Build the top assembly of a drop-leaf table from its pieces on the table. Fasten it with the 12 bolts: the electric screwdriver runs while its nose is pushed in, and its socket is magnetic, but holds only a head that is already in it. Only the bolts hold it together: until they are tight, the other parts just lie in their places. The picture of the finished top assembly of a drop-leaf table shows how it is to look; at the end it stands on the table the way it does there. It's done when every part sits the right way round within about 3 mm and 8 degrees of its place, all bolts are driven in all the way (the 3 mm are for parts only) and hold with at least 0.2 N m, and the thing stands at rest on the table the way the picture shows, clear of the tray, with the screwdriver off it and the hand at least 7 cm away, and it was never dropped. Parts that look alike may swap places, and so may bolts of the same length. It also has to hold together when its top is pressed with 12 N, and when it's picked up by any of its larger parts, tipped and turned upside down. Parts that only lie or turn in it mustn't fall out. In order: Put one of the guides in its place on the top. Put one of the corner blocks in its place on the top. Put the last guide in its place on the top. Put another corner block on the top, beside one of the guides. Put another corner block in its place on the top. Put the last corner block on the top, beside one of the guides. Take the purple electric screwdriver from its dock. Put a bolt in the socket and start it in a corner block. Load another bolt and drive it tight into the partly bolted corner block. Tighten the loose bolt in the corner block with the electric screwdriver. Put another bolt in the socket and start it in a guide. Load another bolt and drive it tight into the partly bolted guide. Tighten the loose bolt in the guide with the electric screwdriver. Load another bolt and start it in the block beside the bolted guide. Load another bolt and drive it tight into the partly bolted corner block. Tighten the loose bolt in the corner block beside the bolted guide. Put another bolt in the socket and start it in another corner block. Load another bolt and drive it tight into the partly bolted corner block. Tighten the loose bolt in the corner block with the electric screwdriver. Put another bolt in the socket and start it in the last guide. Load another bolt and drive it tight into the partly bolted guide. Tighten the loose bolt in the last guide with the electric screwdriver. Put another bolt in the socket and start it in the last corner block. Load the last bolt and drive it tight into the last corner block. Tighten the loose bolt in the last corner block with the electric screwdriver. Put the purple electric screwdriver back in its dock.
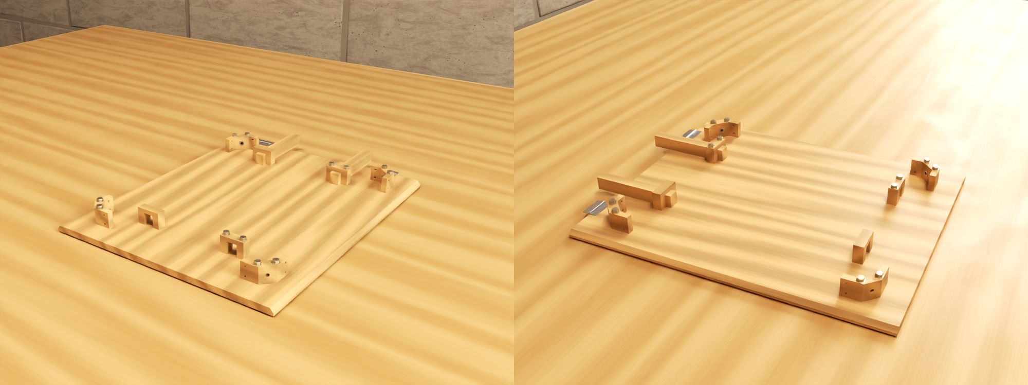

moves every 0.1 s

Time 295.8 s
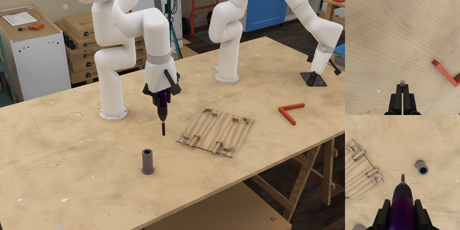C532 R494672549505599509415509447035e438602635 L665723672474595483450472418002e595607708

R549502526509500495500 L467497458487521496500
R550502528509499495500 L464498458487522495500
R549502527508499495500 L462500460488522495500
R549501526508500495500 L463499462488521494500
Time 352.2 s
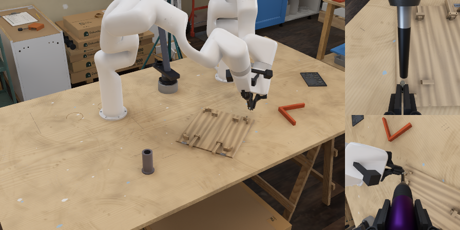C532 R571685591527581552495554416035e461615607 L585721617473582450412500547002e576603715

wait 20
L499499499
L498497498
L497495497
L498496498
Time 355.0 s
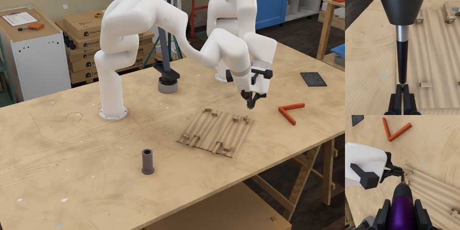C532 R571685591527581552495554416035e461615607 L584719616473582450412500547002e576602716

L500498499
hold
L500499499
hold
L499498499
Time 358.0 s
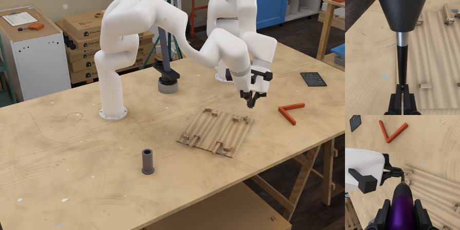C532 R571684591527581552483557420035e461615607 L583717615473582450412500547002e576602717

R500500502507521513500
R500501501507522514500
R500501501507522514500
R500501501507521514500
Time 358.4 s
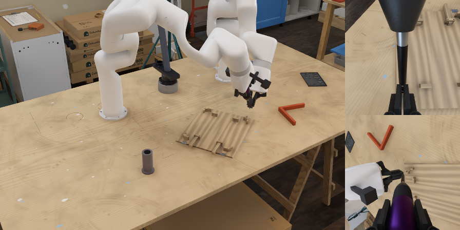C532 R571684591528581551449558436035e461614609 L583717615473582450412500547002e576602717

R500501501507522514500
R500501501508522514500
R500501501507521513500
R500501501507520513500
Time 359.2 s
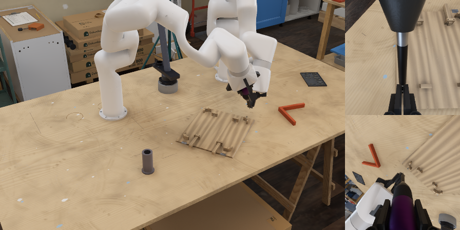C532 R571685591528581551410540486035e462614611 L583717615473582450412500547002e576602717

R500500501498494497500
R500501501499495497500
R500501501
hold
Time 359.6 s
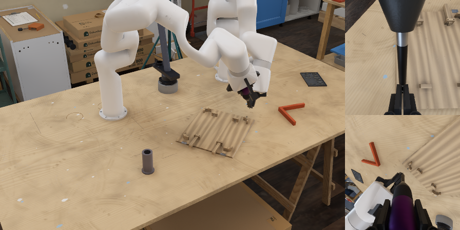C532 R571685591528581551412543481035e462614610 L583717615473582450412500547002e576602717

hold
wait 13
R500500501499498499500
R500500501498493496500
R500500501496487492500
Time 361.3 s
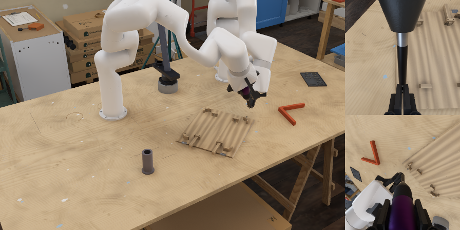C532 R571685591528581551415546474035e462614610 L583717615473582450412500547002e576602717

R500501500495482489500
R500500501494479487500
R500500501493478487500
R500500501493478487500
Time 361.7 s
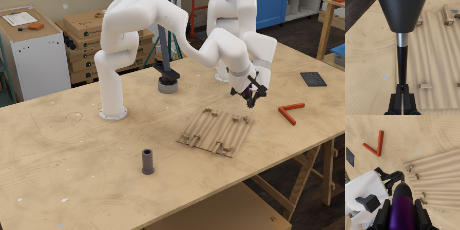C532 R571684591528581551436555446035e461614609 L583717615473582450412500547002e576602717

R500500501493478487500
R500501500494478487500
R501500501493478487500
R501500501493478487500
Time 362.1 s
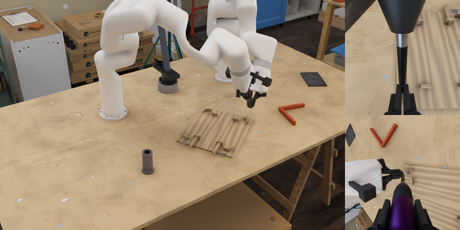C532 R571685591527582551468558425035e461615608 L583717615473582450412500547002e576602717

R500500501494479487500
R500500500495481488500
R500500501495482489500
R500500501495486492500
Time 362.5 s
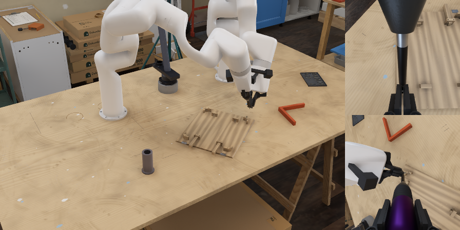C532 R571684591527582551499553415035e461615607 L583717615473582450412500547002e576602717

R500500501499496498500
R500500500502505503500
R500500501502506504500
hold
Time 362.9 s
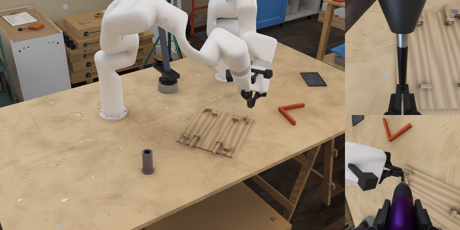C532 R571684591527582551495554416035e461615607 L583717615473582450412500547002e576602717

hold
R500500500501500500500
hold
hold
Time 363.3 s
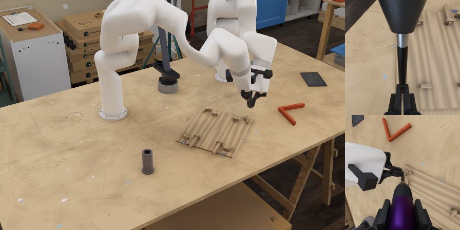C532 R571684591527582551495554416035e461615607 L583717615473582450412500547002e576602717

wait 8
L500500500
L501503502
L502507504
L503510506
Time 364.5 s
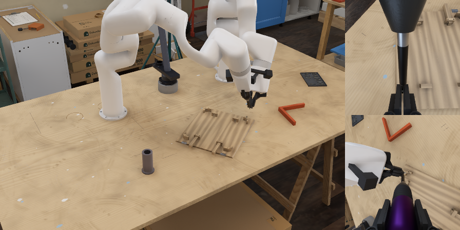C532 R571685592527581552495555416035e461615607 L584718615473582450412500547002e576602716

L503510507
L502506505
R500499499 L501504502
hold
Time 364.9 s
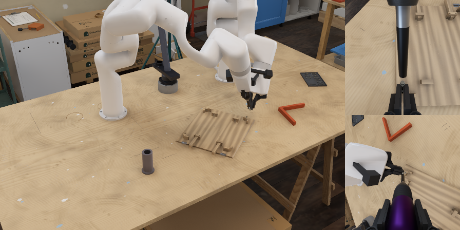C532 R571685591527581552495554416035e461615607 L585721617473582450412500547002e576603715

hold
hold
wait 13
L499498499
L499495498
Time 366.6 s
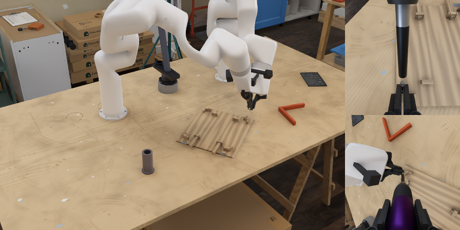C532 R571685591527581551495554416035e461615607 L585721617473582450412500547002e576603715

L498494497
L499495497
L498497497
L499496498
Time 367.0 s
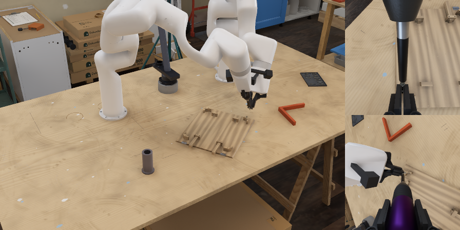C532 R571685591527581551495554416035e461615607 L584719616473582450412500547002e576602716

L499497499
L500497499
hold
L500498499
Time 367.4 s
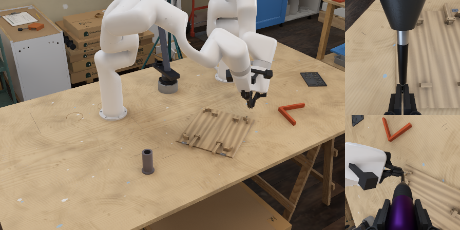C532 R571685591527581551495554416035e461615607 L584718615473582450412500547002e576602717

hold
L499499499
L499499499
L499498499
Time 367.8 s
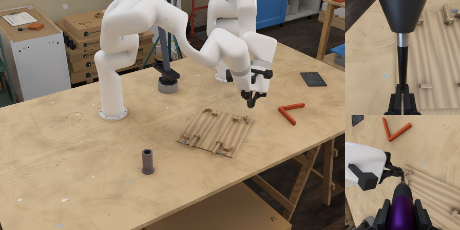C532 R571685591527582551495554416035e461615607 L583718615473582450412500547002e576602717

L500498499
L500498499
L500498499
hold
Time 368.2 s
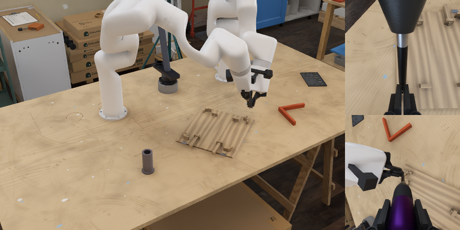C532 R571684591527581551495554416035e461615607 L583717615473582450412500547002e576602717

hold
hold
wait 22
R500501501501502502500
R500501501503508505500
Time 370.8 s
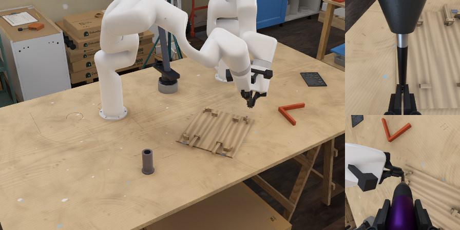C532 R571684591527581551493555417035e461615607 L583717615473582450412500547002e576602717

R500501501505514509500
R500500501506519512500
R500500501507521513500
R500500501507522514500
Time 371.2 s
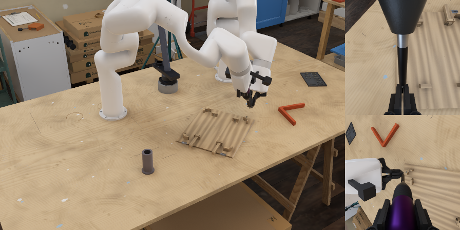C532 R571685591528581551462558428035e461614608 L583717615473582450412500547002e576602717

R500501501507522514500
R501500500507521514500
R500500500507521514500
R500500500507522514500
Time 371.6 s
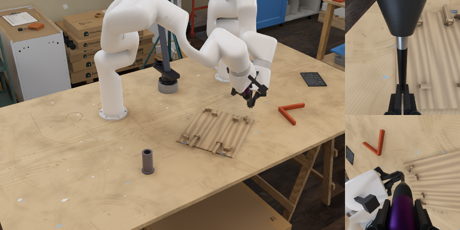C532 R571685591528581551431554452035e462614609 L583717615473582450412500547002e576602717

R500500501507522514500
R500500501507520513500
R500499500506519512500
R500499500506517511500
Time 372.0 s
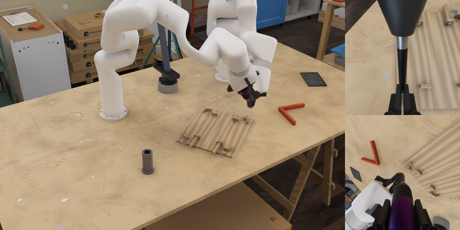C532 R571685591528581551412543479035e462614611 L583717615473582450412500547002e576602717

R500499501504511508500
R500499500501501501500
R500499501498494496500
hold
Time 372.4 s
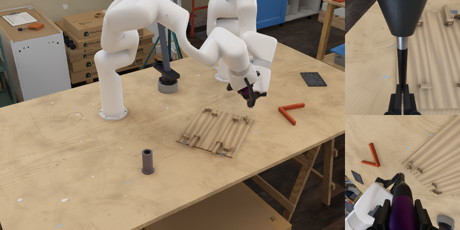C532 R571685591528582550411542481035e462614611 L583717615473582450412500547002e576602717

R500500500500498499500
hold
hold
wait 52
L500500499500500500506
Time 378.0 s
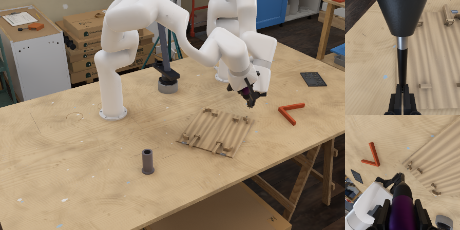C532 R571685591528581551412542481035e462614611 L583717615473582450412500547002e576602717

hold
hold
hold
hold
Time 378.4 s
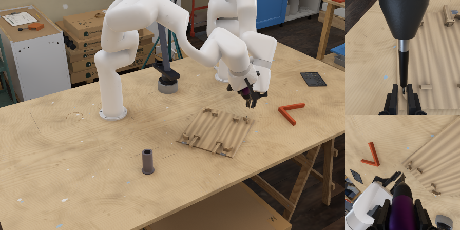C532 R571685591528582551412542480035e462614611 L583717615473582450412500547012e576602717

hold
R499496498 L500498502
R498492496 L502493505
R499489497498500501500 L510489509501498501500
R502489504493500503500 L525491512504493504500
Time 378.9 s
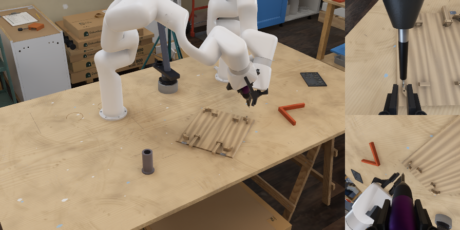C532 R570683590527582550411542480035e462614611 L585714616473582450412499547012e576602721

R507492516489499505500 L539496514508488507500
R511496525486500507500 L548501514511485509500
R513501528485500508500 L551502514512483510497
R515501530484500508500 L553504517513482510505
